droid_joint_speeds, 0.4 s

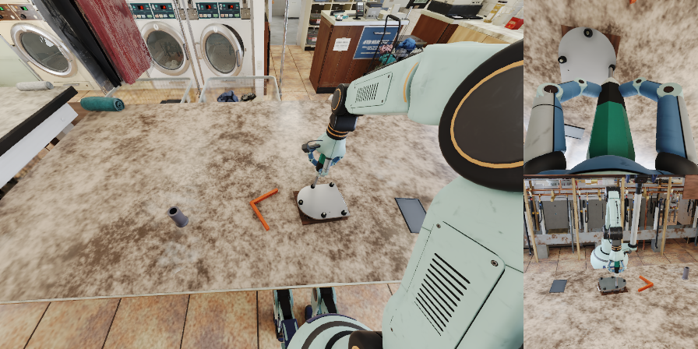R joints 4 12 99 3 58 10, 453 -22 163, -2 4 -100, 96 -27 -3, 29, tips 0 -23 132, 19 10 132, -20 13 131. Torso joints 155. Base. Camera 57 207 639, 62 -3 -78, -4 -100 0

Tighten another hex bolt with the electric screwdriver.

[0.00, 0.01, -0.02, 0.00, 0.01, 0.00, 0.90, 0.000, 0.000, 0.000, 0.000, 0.000, 0.000, 0.000, 0.000, 0.000, 0.000, 0.000, 0.000, 0.000]
